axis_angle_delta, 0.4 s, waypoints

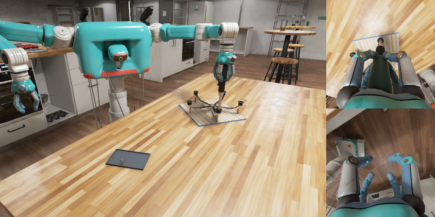R 346 -461 149, 0 -1 -100, -63 -78 0, 50, tips 0 -31 123, 31 0 123, 0 32 123, -31 0 123. L 592 376 237, 4 -2 -100, 45 -89 3, 24, tips 0 16 122, 15 0 122, 0 -22 122, -22 0 122. Base. Camera 1335 -287 512, -83 39 -41, 43 90 0

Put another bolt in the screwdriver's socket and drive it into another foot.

right position: 0.1 0.0 0.0; gripper: 5.0; thumb: 0.0 0.0 0.0; index: 0.0 0.0 0.0; middle: 0.0 0.0 0.0; ring: 0.0 0.0 0.0
left position: 0.1 0.0 -0.6; rotation: 0.03 0.98 -0.17 0.4; gripper: 0.9; thumb: -0.1 -1.5 -0.8; index: -2.2 -0.9 -1.4; middle: -0.5 3.3 -2.2; ring: 3.1 -0.8 -2.0
base: 0.0 0.0 0.0
